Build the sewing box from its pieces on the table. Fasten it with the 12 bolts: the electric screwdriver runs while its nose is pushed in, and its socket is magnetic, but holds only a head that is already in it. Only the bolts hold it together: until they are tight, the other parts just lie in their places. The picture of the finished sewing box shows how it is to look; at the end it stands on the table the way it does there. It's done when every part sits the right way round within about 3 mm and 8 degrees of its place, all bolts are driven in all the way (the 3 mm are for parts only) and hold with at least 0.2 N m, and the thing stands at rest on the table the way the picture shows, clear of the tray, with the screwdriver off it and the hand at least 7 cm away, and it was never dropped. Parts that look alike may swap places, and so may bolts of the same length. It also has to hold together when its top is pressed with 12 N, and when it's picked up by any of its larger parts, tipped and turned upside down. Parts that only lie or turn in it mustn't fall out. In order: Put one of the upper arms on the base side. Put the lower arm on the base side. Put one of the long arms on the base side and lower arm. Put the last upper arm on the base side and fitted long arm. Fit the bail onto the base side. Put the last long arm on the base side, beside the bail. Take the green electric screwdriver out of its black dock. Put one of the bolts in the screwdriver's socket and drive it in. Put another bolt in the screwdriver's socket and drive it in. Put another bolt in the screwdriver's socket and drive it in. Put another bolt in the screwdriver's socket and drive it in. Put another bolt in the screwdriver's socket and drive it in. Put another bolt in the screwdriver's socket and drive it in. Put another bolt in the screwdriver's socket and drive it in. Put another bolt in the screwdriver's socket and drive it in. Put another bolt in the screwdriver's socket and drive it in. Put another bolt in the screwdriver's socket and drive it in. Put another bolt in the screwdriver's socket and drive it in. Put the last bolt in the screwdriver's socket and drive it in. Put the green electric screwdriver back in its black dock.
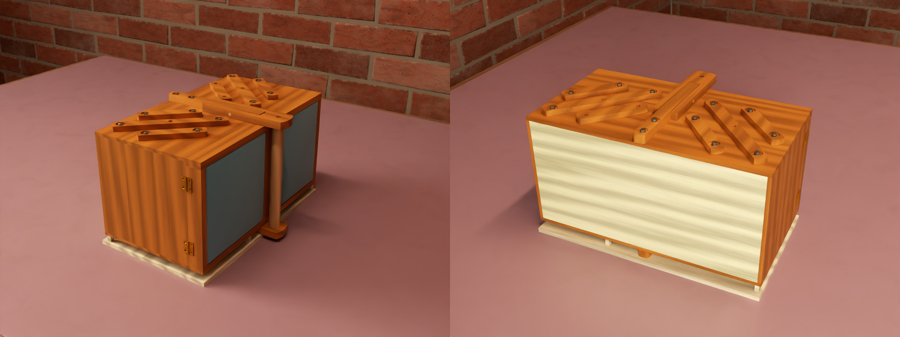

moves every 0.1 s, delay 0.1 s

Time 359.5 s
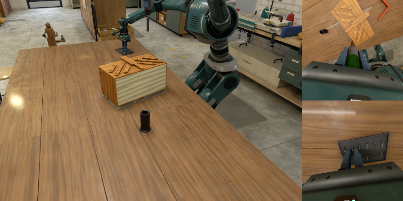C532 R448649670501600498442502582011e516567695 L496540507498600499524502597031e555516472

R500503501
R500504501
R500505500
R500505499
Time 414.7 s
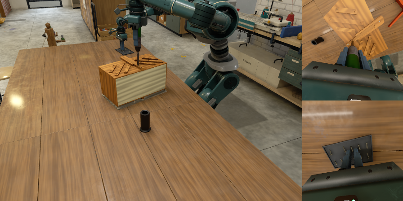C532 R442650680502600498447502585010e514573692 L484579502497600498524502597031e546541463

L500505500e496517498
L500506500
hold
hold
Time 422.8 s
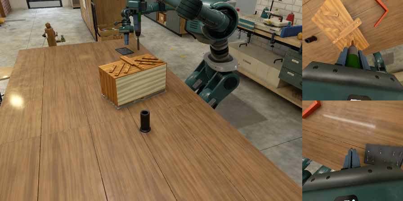C532 R455629648502592461425527560002e523570701 L483567526498600499524502597031e535534474

R520473452473484509500 L499492548
R519474453472485511500 L499492548
R518474453472487513500 L498491549
R519474452472488514500 L498490549
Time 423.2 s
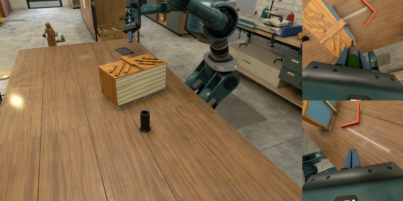C532 R464617626503570429410533528002e528573705 L483564547498600499524502597031e527529487

R520473454473489514500e507511502 L498489548
R520471456474491514500 L498488548
R520470457476494514500 L499489547
R519471457479495513500 L500490547
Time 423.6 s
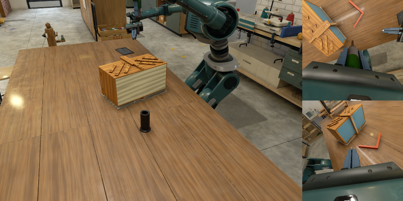C532 R473604606504539408402518504002e531578706 L482559568498600499524502597031e520524505

R516475462483497511500 L500492541
R514480468487498509500 L500493534
R511486477491499506500 L500495524
R507490485495500503500 L500496516
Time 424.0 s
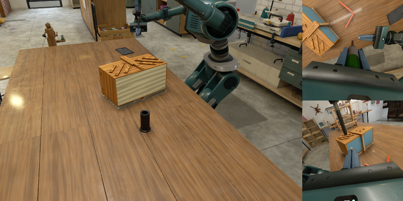C532 R480593591504517402400503497002e530585703 L481556585498600499524502597031e517522522

R503495492498500501500 L500498508
hold
hold
hold
hold
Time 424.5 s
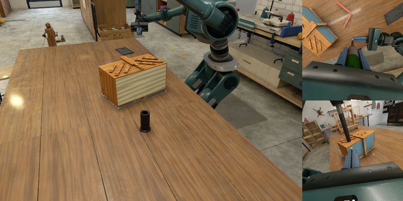C532 R481591588504514401400501496002e529586702 L481556588497600499524502597031e517521526

hold
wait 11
L500504500
L501509501
L501512501
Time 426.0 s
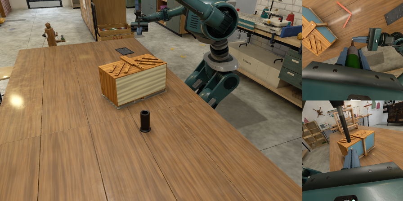C532 R481591588504514401400501497002e530586702 L481557588497600499524502597031e517522526

L501512500
L500510499
L500506500
L500505500
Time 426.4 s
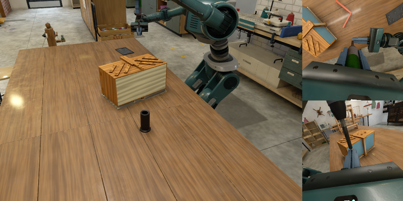C532 R481592588504514401400501497002e530586702 L482562588498600499524501597031e516524525

L500506500
L500505500
L499504500
L500504501
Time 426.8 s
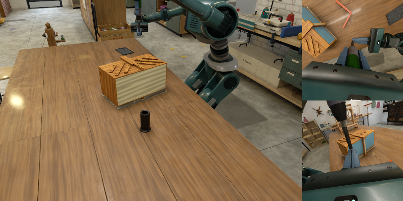C532 R481592588504515401400501497001e530586702 L482563588497600499524502597031e516524524

L500504501
hold
hold
L501501500
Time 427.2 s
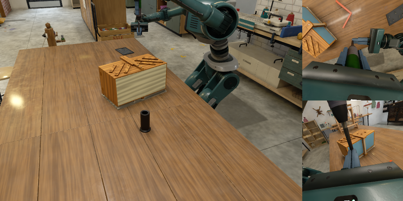C532 R481592588504515401400501497001e529586702 L481563589497600499524502597031e516524525

L501499500
L500499500
R500499500499500500500 L500500500
R500499500
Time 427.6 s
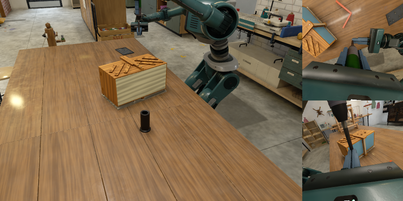C532 R481592588504514401400501497002e530586702 L481562589497600499524502597031e516524525

hold
hold
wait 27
R500499500499500500515
R500499500499500500506
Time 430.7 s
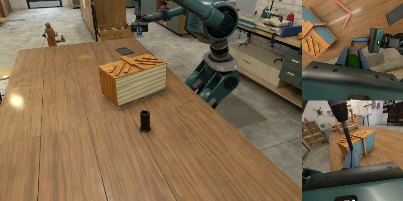C532 R481592588504514401400501497002e530586702 L481562589497600499524502597031e516524525

R501500500500500500505
R501501500 L500499500
R500504500 L500495500
R500506500 L500489500
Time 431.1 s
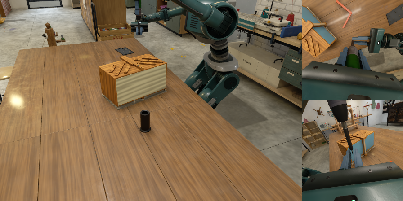C532 R481592588503514401400501497011e530586702 L481562589498600499524502597031e516524525

R500506501 L500483500
R500504505 L501480499
R499502511 L501478497
R499501519 L501485489
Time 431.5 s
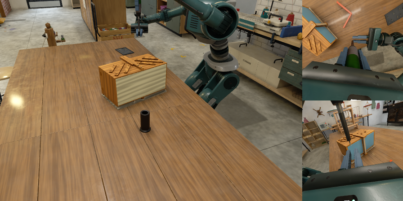C532 R481594589503514401400501497011e530587702 L481556588498600499524502597031e517522526

R498500526 L501496478e504496479
R496505530503500498500 L502505470
R493512531507500495500 L503507466
R489519534513501492500 L502508464
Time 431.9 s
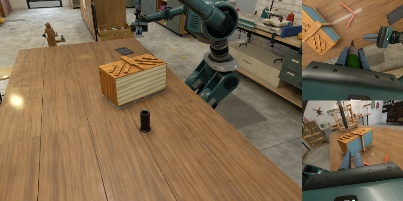C532 R479595601503517402400503497011e536583707 L482554578497600499524501597031e519521514

R486524538517503489500 L501508463
R485527542521505487500e501481506 L501507464
R485529543523506486500 L501506464
R485528544525508486500 L502507464
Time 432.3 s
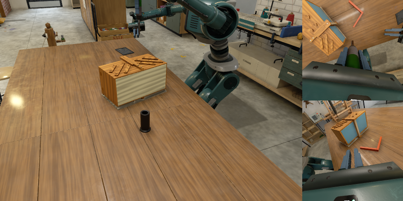C532 R474605616503538408402518504011e537578709 L483558564497600499524501597031e521523503

R485527544527510486500 L502508465
R484526545528512487500 L502507465
R483527545528513488500 L502505465
R483527546527515489500 L503505466
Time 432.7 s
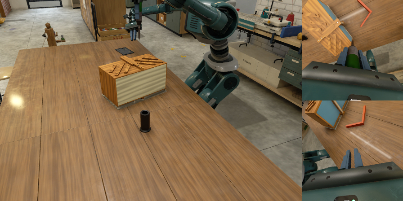C532 R467618636503570429409532528011e535573709 L484561548497600499524502597031e526527490

R485526547527516490500 L503506466e515506476
R486525546527515492500 L502507465
R485524545526515495500 L502507465
R484525545523515497500 L503507466
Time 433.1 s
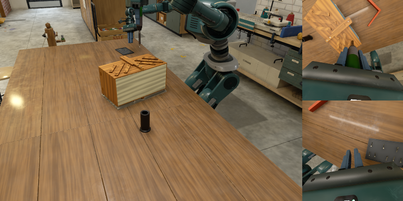C532 R460630657503592462425527560011e530571706 L485564533497600499524502597031e532531479

R484525545521513498500 L503506468
R486523540517511499500e489500492 L502506472
R489520534513508500500 L501508476
R491518525508504500500 L501510482
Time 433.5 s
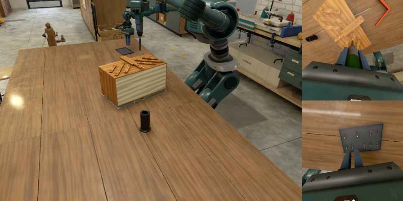C532 R454640677502600491440508579011e526572703 L486567519497600499524502597031e539535471

R494518516 L501512489
R497516509 L500511495
R499513502500500501500 L501507498
R500508499 L501503500
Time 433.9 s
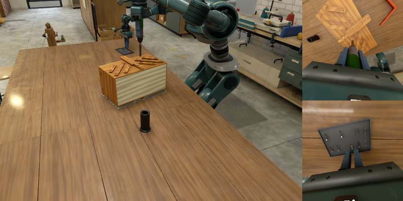C532 R451648686502600498443503582011e523574701 L486573513497600499524502597031e541539467

hold
hold
L500499500
hold
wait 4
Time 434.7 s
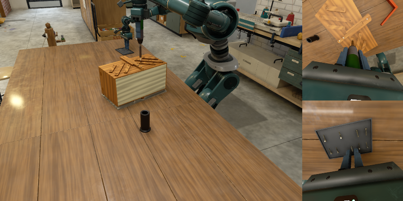C532 R451650686501600498443502582011e523575701 L486574513497600499524502597031e541539467

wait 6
L500500500
L501502500
L501504500
L501505500
L501505500
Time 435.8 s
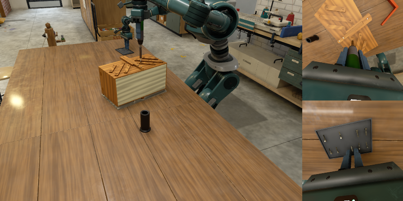C532 R451650686501600498443502582011e523575701 L487575513497600499524502597031e542540467

L501505500
L500505500
L500504500
L500504501
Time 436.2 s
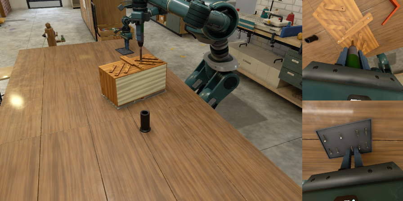C532 R451650686501600498443502582011e523575701 L487578513498600499524502597031e542541466

L500504501
L500505500
L500504500
L500499500
